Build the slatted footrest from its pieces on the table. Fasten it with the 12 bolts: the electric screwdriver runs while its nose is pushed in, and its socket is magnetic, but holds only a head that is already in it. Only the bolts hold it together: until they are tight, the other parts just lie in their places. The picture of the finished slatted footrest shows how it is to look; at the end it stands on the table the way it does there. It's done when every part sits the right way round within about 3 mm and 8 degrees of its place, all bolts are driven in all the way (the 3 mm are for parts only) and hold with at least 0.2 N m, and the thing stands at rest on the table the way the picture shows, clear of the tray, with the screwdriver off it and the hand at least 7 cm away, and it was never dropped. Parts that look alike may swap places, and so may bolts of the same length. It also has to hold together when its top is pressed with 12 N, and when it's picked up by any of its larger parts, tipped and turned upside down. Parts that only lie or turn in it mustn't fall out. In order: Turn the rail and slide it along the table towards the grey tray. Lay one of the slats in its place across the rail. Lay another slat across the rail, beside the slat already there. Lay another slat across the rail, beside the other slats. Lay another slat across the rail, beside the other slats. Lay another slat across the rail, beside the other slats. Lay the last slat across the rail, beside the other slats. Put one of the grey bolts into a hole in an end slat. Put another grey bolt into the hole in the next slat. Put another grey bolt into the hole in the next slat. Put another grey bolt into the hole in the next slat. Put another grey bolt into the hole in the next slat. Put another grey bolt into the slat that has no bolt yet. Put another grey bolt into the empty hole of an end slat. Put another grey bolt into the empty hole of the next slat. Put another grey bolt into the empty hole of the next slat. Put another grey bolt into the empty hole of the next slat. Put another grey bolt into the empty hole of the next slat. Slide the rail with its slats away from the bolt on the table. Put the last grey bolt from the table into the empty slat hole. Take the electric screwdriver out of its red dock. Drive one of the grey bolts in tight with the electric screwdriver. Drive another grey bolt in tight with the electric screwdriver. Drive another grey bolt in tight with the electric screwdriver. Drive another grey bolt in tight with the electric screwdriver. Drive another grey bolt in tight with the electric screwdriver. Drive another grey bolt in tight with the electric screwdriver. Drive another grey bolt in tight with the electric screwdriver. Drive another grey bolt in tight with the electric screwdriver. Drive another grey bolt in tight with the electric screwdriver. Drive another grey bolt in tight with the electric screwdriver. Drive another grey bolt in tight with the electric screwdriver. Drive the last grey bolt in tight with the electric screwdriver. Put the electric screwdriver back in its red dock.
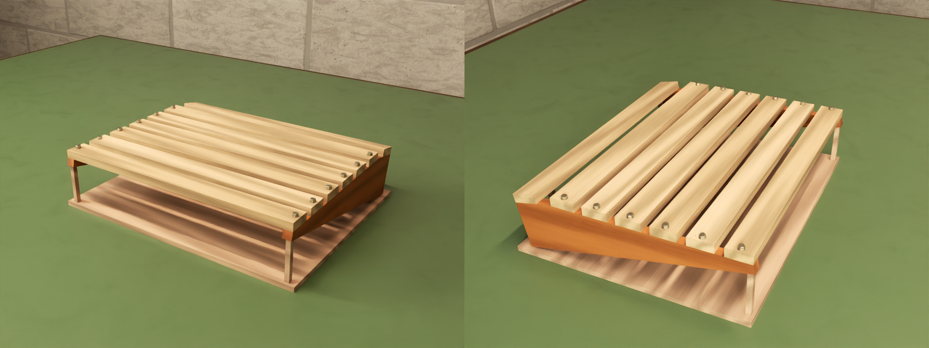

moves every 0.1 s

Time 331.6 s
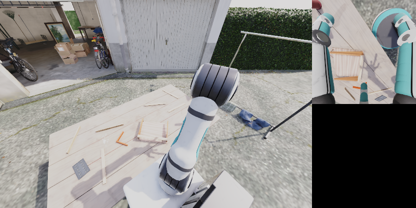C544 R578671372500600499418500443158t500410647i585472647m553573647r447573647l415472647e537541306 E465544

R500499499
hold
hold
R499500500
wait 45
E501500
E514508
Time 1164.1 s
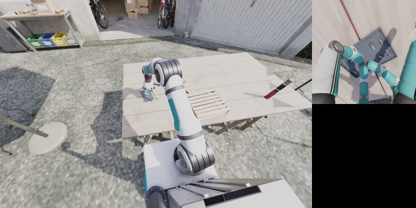C555 R484691416501600499407500463014t500485632i612464629m509512633r491512633l395465636e513572336 E489555

R500499500
hold
hold
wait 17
R502500498t500498500m501501500r499502500
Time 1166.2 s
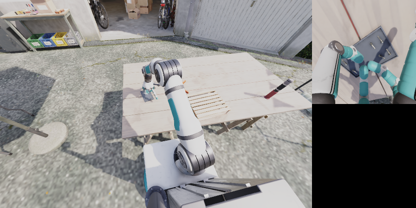C555 R483692416500600500407500463014t500485632i612464629m509512633r491512633l395465636e513573336 E489555

R503505495
R504512491
R505518487
R505521486
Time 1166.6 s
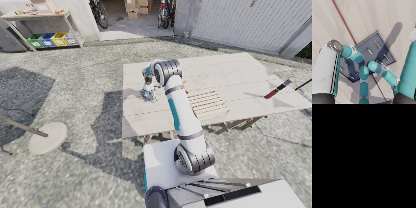C555 R484695414500600500407500463017t500483633i612464629m510513633r490513633l395465636e513573336 E489555

R503517490
R502510496500501500500
R501504499
hold
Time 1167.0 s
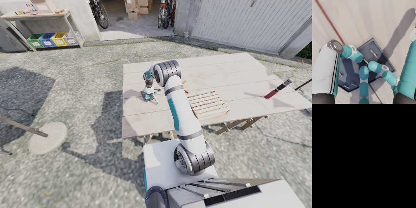C555 R485702411501600499407500464018t500483633i612464629m510513633r490514633l395465636e512574337 E489555

hold
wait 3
R501500499
R501503499
R501505499
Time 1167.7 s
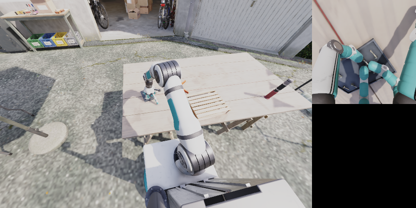C555 R485703411501600499407500464018t500483633i612464629m510513633r490514633l395465636e512574337 E489555

R501504499
R501503499
Rm499499500r501499500l493498493
R501502499t500503502m497497500r503496500
R502502500
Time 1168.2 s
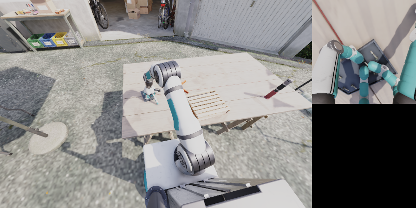C555 R485704411501600500407501464015t500485631i612464629m509512633r491513633l393465634e512575338 E489555

Rt500499501m499499499r500499499
R502502499t500501499i499500501m498497498r502498498l496499496
Rt500503498i497501503m497496497r503496497l499500499
R502502499t500504498i494502505m497495497l502501502
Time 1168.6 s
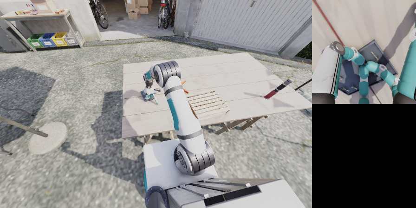C555 R485704411501600500407501464009t500488630i612464629m507510632r493510632l392465634e512575338 E489555

Rt500501500i494502505m498498499r502498499l503501502
Rt500500501i494502505
Ri495502504l502500501
Ri495502504r502500500l504501503
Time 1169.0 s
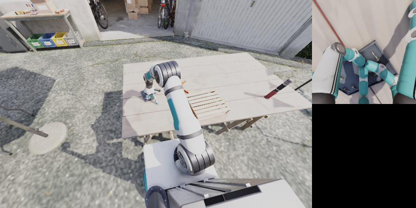C555 R485704411501600500407500463005t500490630i605466635m507507631r493508631l394466635e512575338 E489555

R501501499i495502504m497501500l506502504
R501497498i495502504
R501493498
R501489498m498499499l504501503
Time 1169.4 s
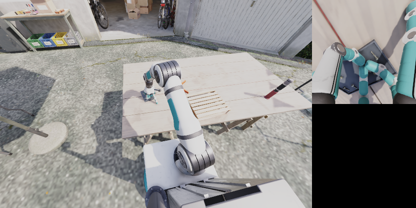C555 R486703411501600500407501463005t500489630i601467639m507508632r493508632l398467638e512574337 E489555

R501486499
R501486500i499500500
R500489500
R496494500501500497500
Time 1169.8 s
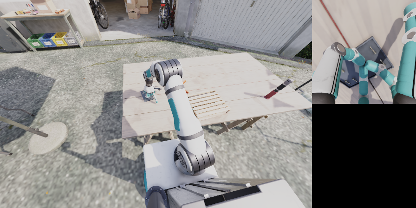C555 R485698411501600500407500464005t500489630i599468640m507508632r493508632l400468639e513572336 E489555

R490497501503499493500
R483500501506499487500
R478501501507500483500
R476502501507500482500
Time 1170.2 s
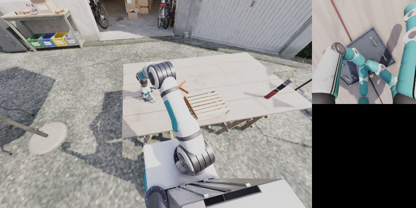C555 R479698412517598506409519464005t500489630i599468639m507508632r493508632l400467640e505575334 E489555

R479503501507499484500
R485505501506499489500
R491506500504500493500
R497506499
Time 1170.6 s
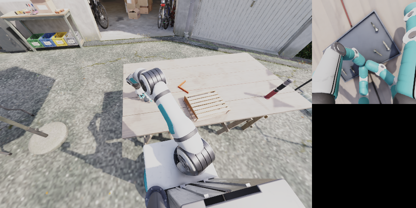C555 R473700413535593514414537465005t500489630i599468639m507508632r493508632l400468640e496582334 E489555

R500504499
hold
hold
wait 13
R500500499l501500500
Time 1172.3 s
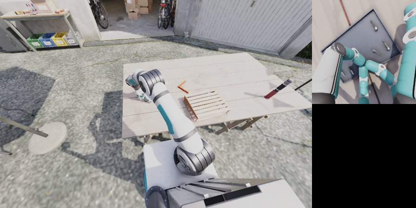C555 R473701413535593514414538465005t500489630i599468639m507508632r493508632l400468640e495583334 E489555

R500502498i499500501l501501501
R500503498i498501502l502501501
R500502499500499500500i497501502l503501502
R500503499i496501502
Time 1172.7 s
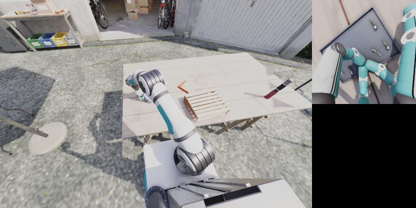C555 R472702413535593514414538465004t500489631i598468640m507507631r493507631l402468640e495584334 E489555

R498502498m498501500r501501500l503501501
R497501497500500499500r502501500
R497498497501500497500t500501500
R498496497502500496500i501500500l499499500
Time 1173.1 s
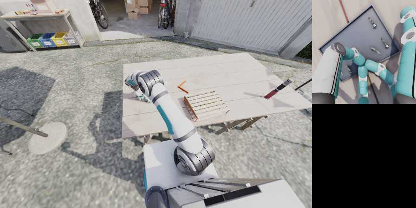C555 R471702412537592515415539465004t500489631i595469642m507506631r493506631l406469642e494585334 E489555

R497494497502500496500
R496494497502500496500i501500499l498499499
R496496498501500497500i501500499m498500499
R497499498
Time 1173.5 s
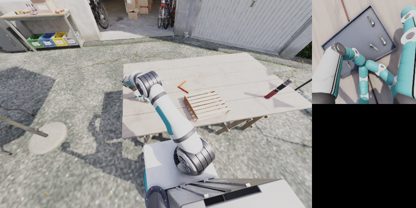C555 R470700412541589517417545466005t500490631i596469642m507508632r493508632l404468641e492585332 E489555

R500501498499500502500
R501503499497500507500
R501503499495500512500
R500502499494500514500
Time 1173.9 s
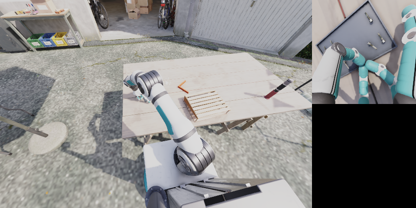C555 R469702411533593513414536464005t500490631i597469641m507508632r493508632l403468641e494584333 E489555

R499500499494500515500
R500501498495500513500
R500500499497500510500
R501498500498500506500
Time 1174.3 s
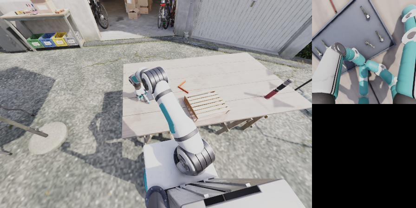C555 R468703410516599506409517462005t500490631i597469641m507508632r493508632l403468641e499581335 E489555

R502496500
R502493500499500501500
R502488499
R502483500499500504500
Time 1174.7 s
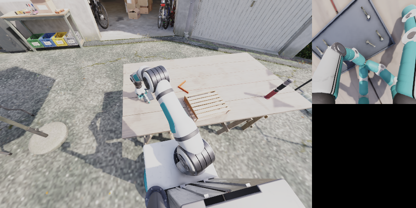C555 R468700411513599505409514462005t500490631i597469641m507508632r493508632l403468641e500579334 E489555

R503481500496500510500
R503484500495500512500
R502490500497500508500
hold
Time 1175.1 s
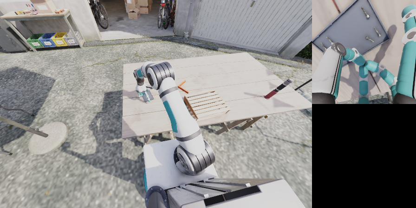C555 R468694411500600500408501462005t500490631i597469641m507508632r493508632l403468641e505574334 E489555

hold
hold
hold
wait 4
R502499499500500499500
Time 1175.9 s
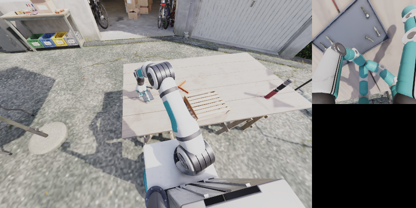C555 R468694411500600500408500462005t500490631i597469641m507508632r493508632l403468641e505574334 E489555

R502500500501500497500
R503500500503500493500
R505500501505500488500
R507500502507500483500
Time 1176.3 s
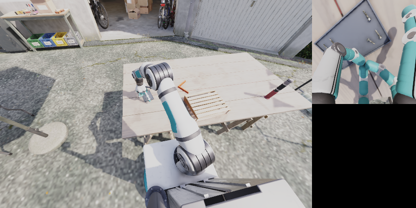C555 R469695411510599504408511462005t500490631i597469641m507508632r493508632l403468641e503575334 E489555

R507502502508500482500
R506505502507500483500
R504507501505500488500
R503509500504500493500
